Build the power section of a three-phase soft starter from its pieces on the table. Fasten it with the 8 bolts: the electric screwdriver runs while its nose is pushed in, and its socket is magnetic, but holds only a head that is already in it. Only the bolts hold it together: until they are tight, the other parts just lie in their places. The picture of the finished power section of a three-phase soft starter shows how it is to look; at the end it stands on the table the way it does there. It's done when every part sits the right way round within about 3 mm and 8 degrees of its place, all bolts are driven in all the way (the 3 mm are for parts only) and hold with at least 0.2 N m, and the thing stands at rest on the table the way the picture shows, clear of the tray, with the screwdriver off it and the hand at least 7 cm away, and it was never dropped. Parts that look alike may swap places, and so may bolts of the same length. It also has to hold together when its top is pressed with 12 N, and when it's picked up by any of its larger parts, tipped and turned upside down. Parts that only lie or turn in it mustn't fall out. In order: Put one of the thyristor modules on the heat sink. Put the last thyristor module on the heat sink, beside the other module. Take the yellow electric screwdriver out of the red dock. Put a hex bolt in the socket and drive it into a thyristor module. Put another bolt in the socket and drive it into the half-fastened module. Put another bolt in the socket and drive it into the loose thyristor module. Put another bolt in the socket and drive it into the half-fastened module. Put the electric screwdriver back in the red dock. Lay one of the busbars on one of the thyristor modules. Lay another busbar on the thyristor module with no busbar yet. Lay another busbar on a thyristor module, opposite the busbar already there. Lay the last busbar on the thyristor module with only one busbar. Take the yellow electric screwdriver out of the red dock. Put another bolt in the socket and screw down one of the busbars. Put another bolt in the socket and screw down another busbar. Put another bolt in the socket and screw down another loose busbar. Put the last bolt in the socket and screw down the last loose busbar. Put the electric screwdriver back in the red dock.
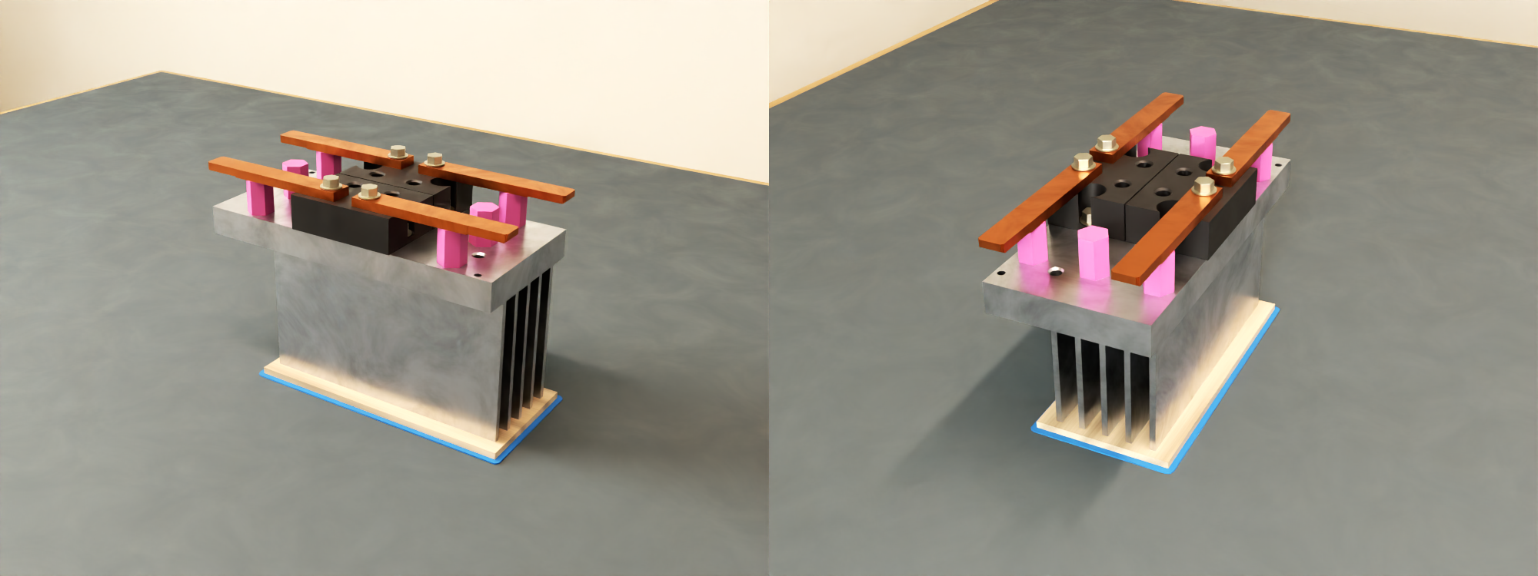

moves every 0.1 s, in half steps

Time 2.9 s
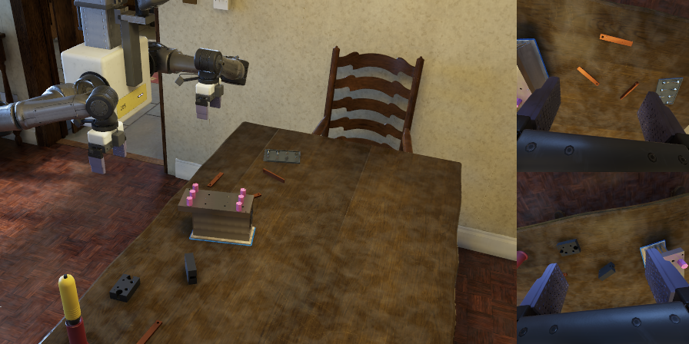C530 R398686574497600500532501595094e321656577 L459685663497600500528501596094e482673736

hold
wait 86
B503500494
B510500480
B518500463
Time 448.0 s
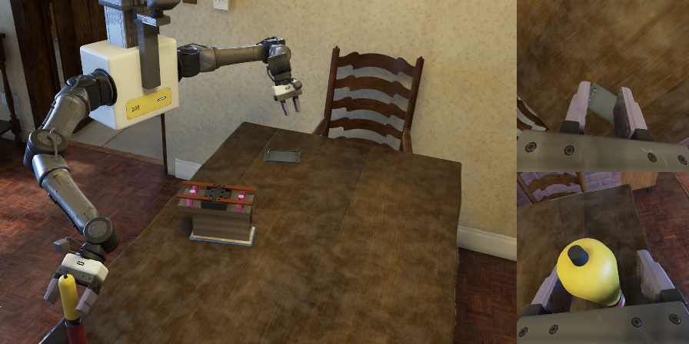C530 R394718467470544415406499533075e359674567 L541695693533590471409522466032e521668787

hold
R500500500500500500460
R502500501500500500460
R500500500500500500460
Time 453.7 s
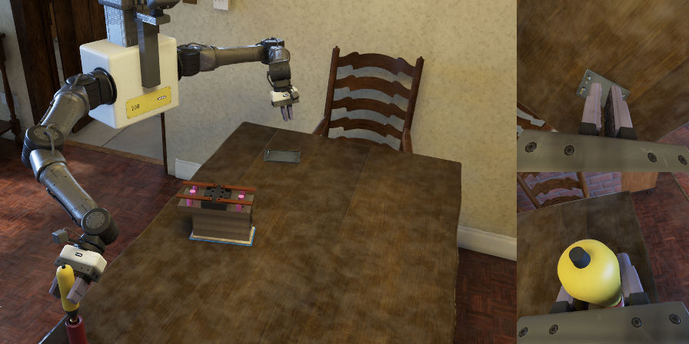C530 R394709466470544415405499533035e358671567 L537706699521596480405516475009e520669790

R500424500e488464500 L479554532516510516500
R499424502 L479556532518510517500
R498414499 L481546528517510515500
R501420498 L481550528515510514500
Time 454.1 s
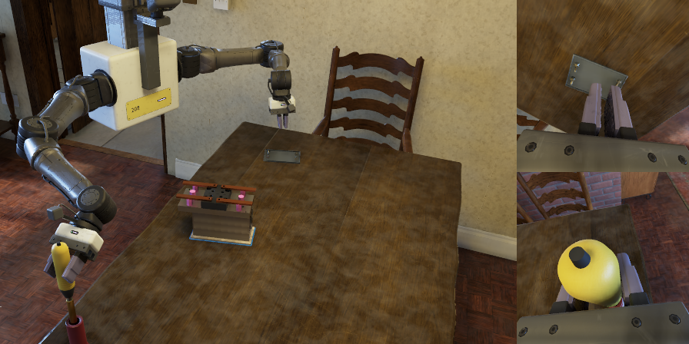C530 R394695467470544416405499533035e356664568 L533716704510599489402508482009e519673792

R507424504499496502500 L480550530515510514500
R515428518499488502500 L480550530516510516500
R531436535500474500500 L483548529516510516500
R547456561501458498500 L480550530514510515500
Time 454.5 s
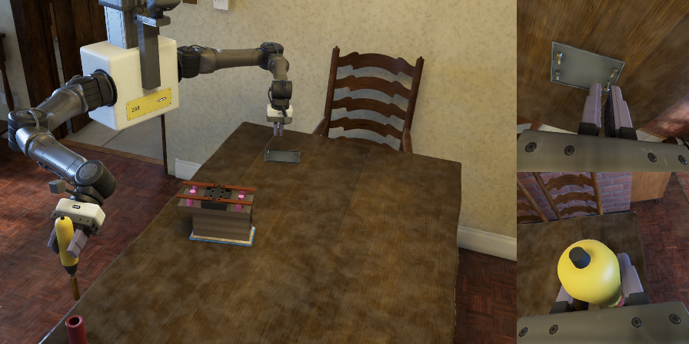C530 R397680470478544413403498524035e350659568 L529727710499600500401499490009e519676793

R558474579500448500500e421488511 L479548532515510514500e499506502
R558484582500448500500 L480550533517512515500
R554484570500452500500 L482550531517512515500
R547486558500458500500 L479554532516510516500
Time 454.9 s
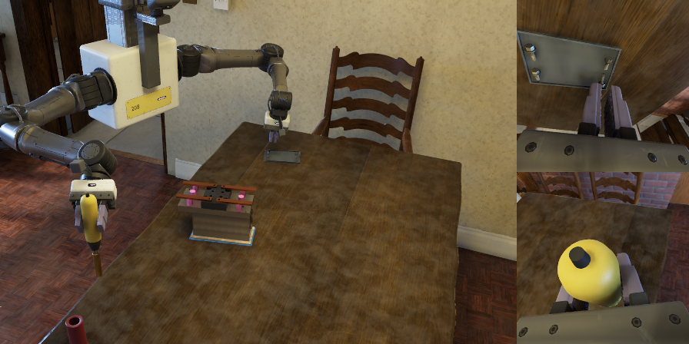C530 R410676487512544411401498486035e337658571 L524739717488598513401488498009e518678793

R543486556500460500500 L479550532516510516500
R548488564501458498500 L485540526513510513500
R550486565501456498500 L490528517509506508500
R547488561500460500500e479496508
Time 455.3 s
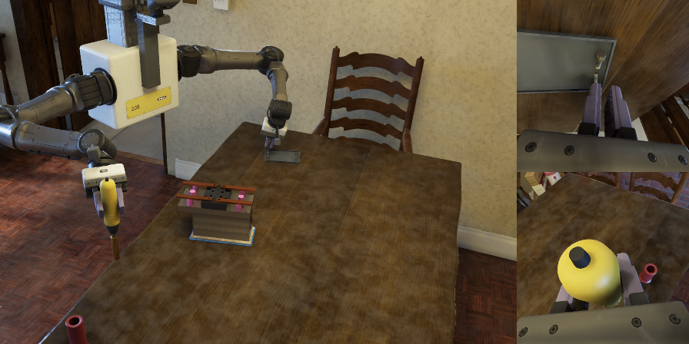C530 R421673499537544418409498458035e330659572 L521747722481596522402480502009e518680792

R542488558500462500500 L497504501502502501500
R548486564500458500500
R548484568501456498500 L501500498500500500500
R544486563500458500500
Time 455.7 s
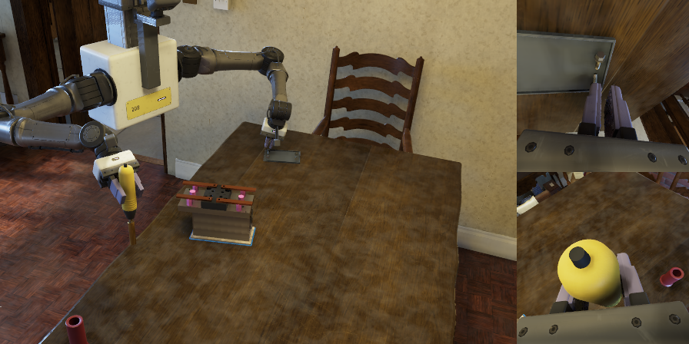C530 R431671512559544432425498434035e327658574 L521747722481596522402480502009e518681792

R538486560500462500500
R542486562500460500500e497492501
R545486569501456498500
R546486567500456500500
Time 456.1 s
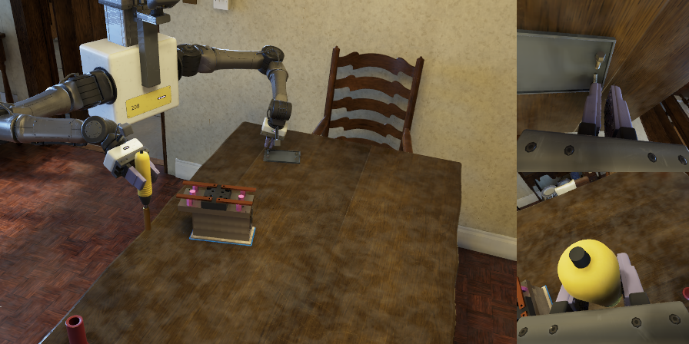C530 R440668526576544452447498415035e326657574 L521747722481596522402480502009e518680792

R543490565500460500500
R542488562500462500500
R541488564500460500500
R542484570500456500500e519488495
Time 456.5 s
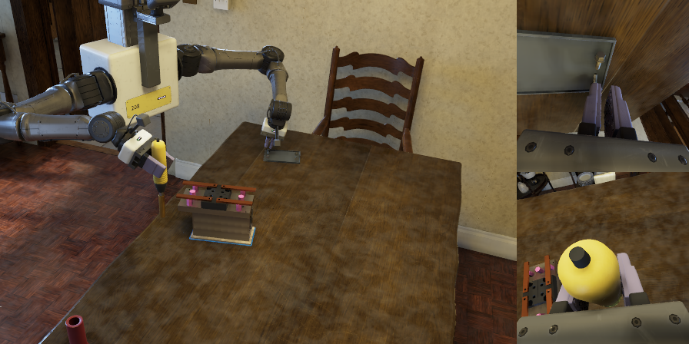C530 R449666540586544475473498404035e329657573 L521747722481596522402480502009e518680792

R541484571500456500500
R538484565501460498500
R536488561501462498500
R539486568500458500500
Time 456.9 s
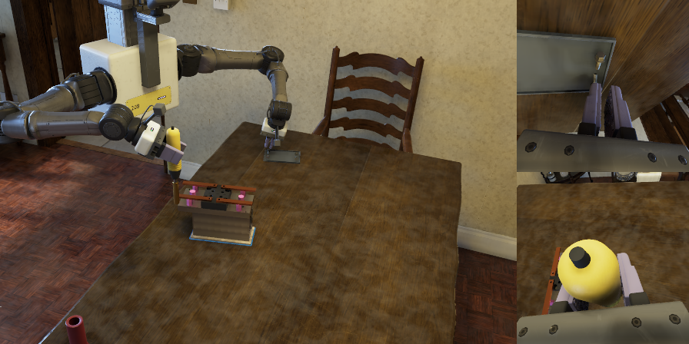C530 R457664554590544501502498400035e334655572 L521747722481596522402480502009e518680792

R541486571500456500500
R537486566500460500500
R534488560500462500500
R539486568500458500500e556496492
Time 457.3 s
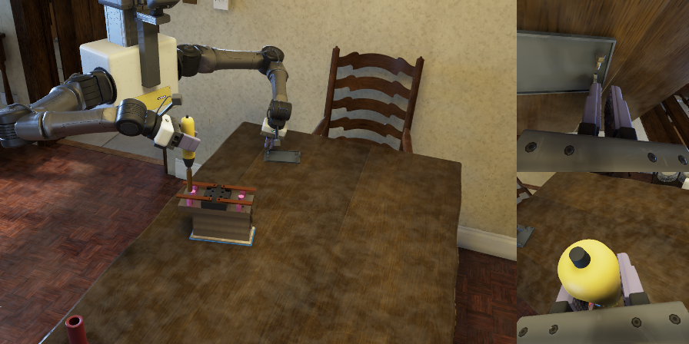C530 R465661569586544527531498405035e343656570 L521747722481596522402480502009e518680792

R544484578500452500500
R546482583500450500500
R539486575500454500500
R530490555500466500500
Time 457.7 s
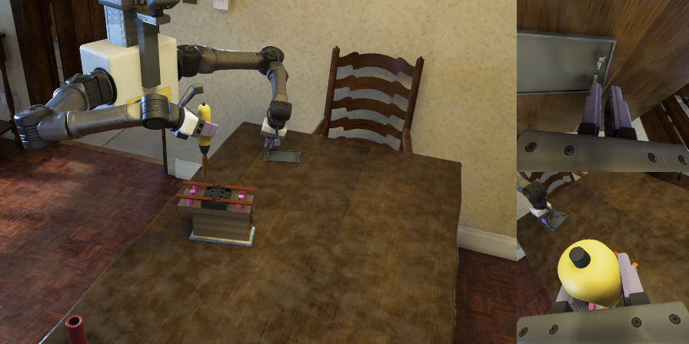C530 R473658584574544551558498418035e357656568 L521747722481596522402480502009e518681792

R517492534500478500500
R507494516
hold
hold
hold
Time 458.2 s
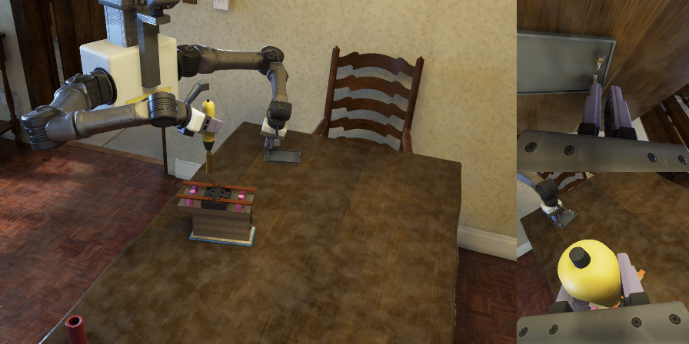C530 R476658589568544558565498424035e362656568 L521747722481596522402480502009e518681792

hold
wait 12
L500506500
L500520500
L502530501
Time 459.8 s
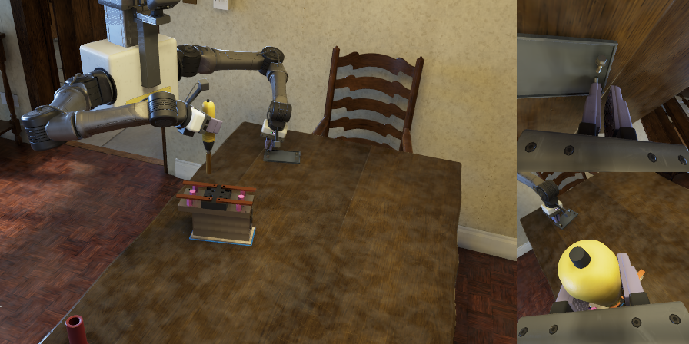C530 R476658589568544558565498424035e362656568 L521750722481596522402480502009e518681792

L502532501
L502530501498498499500
L500524500
L500520500
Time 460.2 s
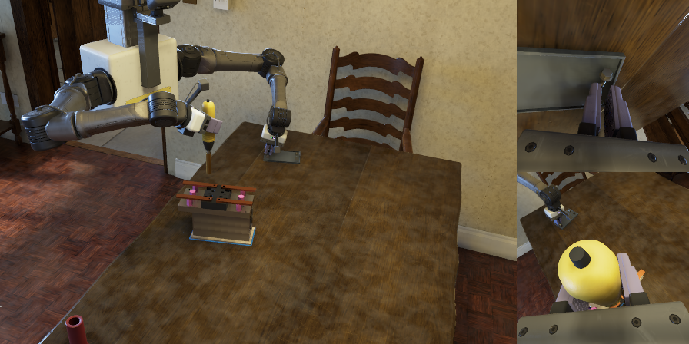C530 R476658589568545558565498424035e362656568 L521755722481596521402480501009e518683791

L500518500
L502512497
L503506490
L504500486
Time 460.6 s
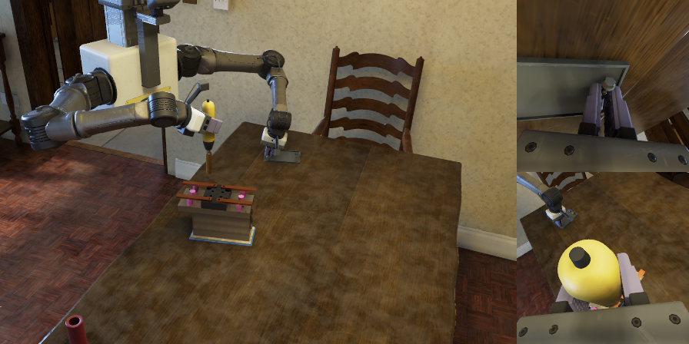C530 R476658589568544558565498424035e362656568 L521758722481596521402480501009e519684790

L504498486
L502500489497500498500
L501502494492500493500
L499504497488498488500
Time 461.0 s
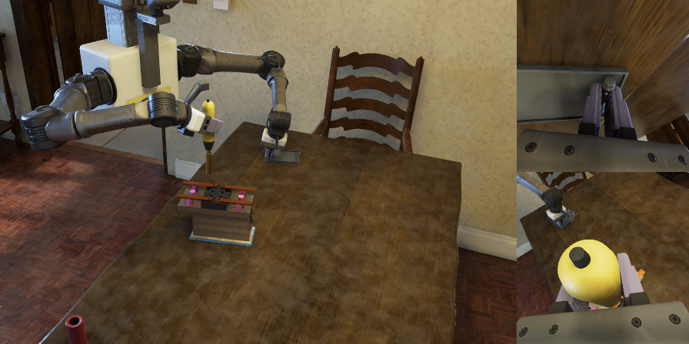C530 R476658589568544558565498424035e362656568 L522758720483597519402482502009e519685789

L498504496481498484500
L500504496478498482500
L499504497479498480500
L500504496482498483500
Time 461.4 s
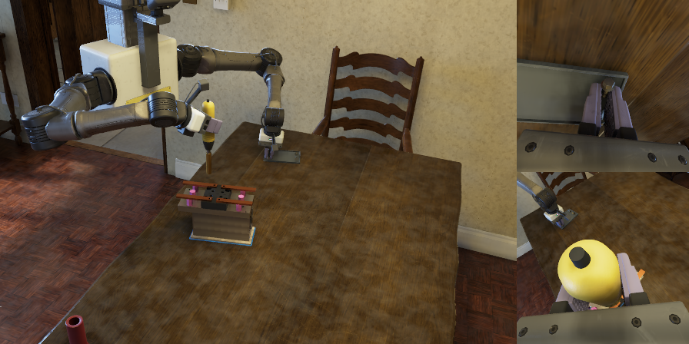C530 R476658589568544558565498424035e362656568 L522758719495600506400494502009e516684795

L499504497487498487500
L501502498492500493500
L500500500497500498500
hold
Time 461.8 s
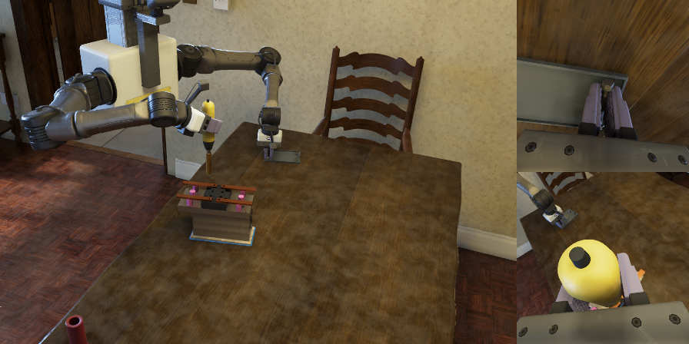C530 R476658589568544558565498424035e362656568 L521758718501600499400501501009e515683797

L501500498500500500491
L501500498500500500500
hold
hold
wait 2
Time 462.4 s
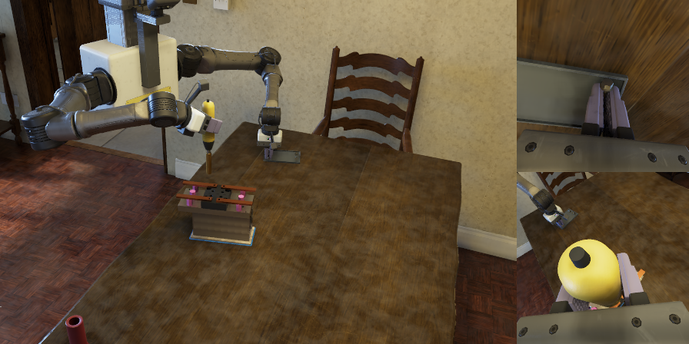C530 R476658589568544558565498424035e362656568 L522758718501600499400501501005e515683797

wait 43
L500498500
L500482500
L499464497
L494450478493500500500
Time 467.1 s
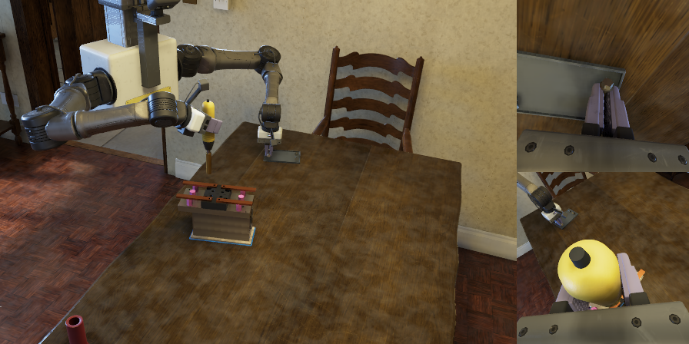C530 R476658589568544558565498424035e362656568 L521753718501600499400501501005e515682798

L486448454486502503500
L475456425478504506500e517494471
L466464405473506507500
L467472408474504505500
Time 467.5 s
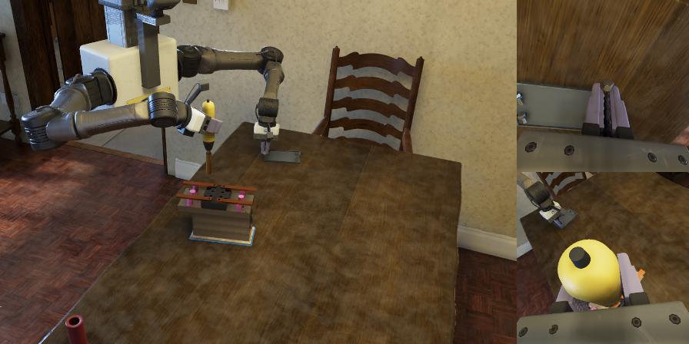C530 R476658589568545558565498424035e362657568 L516744702497598483400498504005e518681793

L469476419476504504500
L474478426478504506500
L473478428478504506500
L472476425476504504500
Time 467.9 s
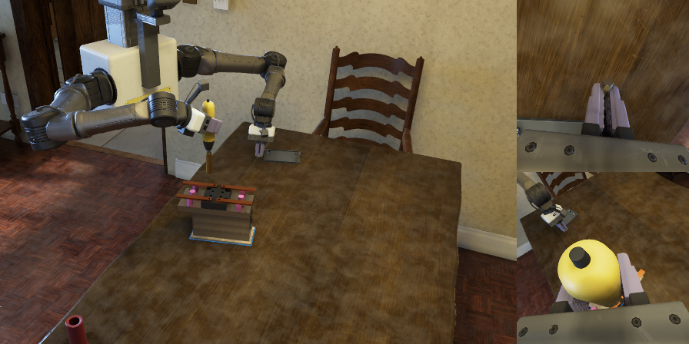C530 R476658589568544558565498424035e362657568 L510739687493595468400495507005e521684785

L471476424476504504500e514508457
L474478426478504506500
L477478430478504506500
L473478428478504506500
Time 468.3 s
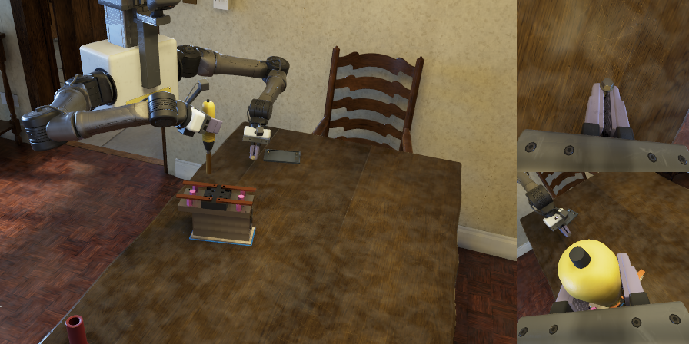C530 R476658589568544558565498424035e362657568 L505734672488588454401493511005e524686776

L472476423476504504500
L472476425476502504500
L476478432479502504500e506510455
L477476430479504504500
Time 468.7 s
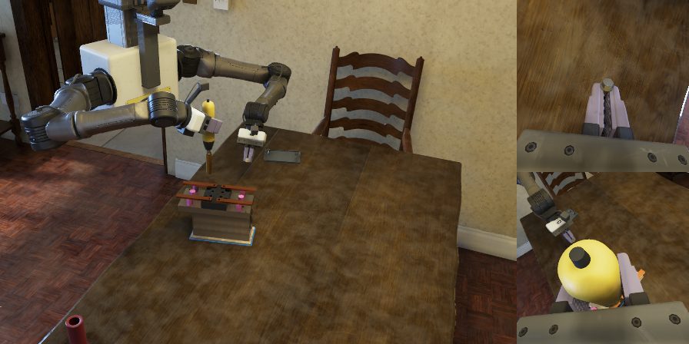C530 R476658589568544558565498424035e362657568 L499729657485580441401492515005e525689766

L473472421476504504500
L472474425478504506500
L475478433481504505500
L474474431478504506500
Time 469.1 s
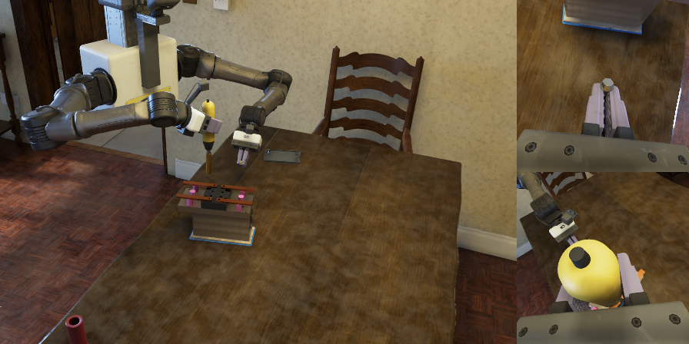C530 R476658589568544558565498424035e362656568 L494724643480569431402491519005e526693755

L470472421475504506500e495518441
L471474424476504504500
L476476435479502504500
L476476435479502504500
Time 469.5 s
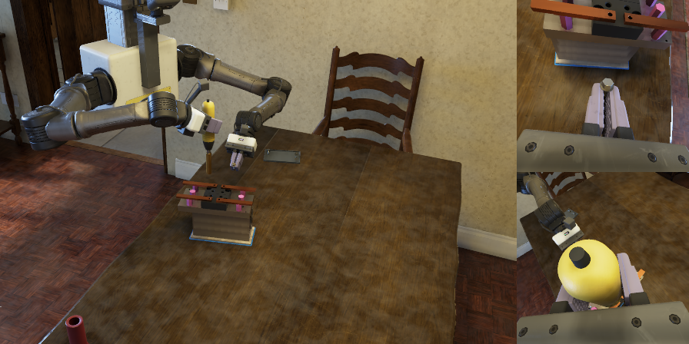C530 R476658589568544558565498424035e362656568 L488718628476557421403490523005e524697744

L472474425476504504500
L473474424476504504500e486518442
L476476432478502506500
L475476433478502506500
